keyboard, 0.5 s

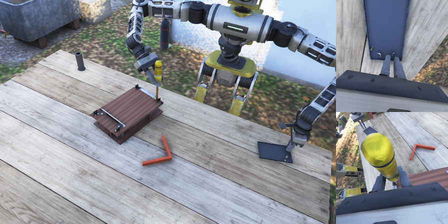R -6 710 939, 58 64 -51, -66 0 -75, 33. L 613 888 708, -1 100 0, 33 0 94, 11. Base. Camera 921, 4 70 71, 100 -6 0

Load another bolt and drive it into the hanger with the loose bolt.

R> f3 x10 L> a3 f6 w2 q2 l1
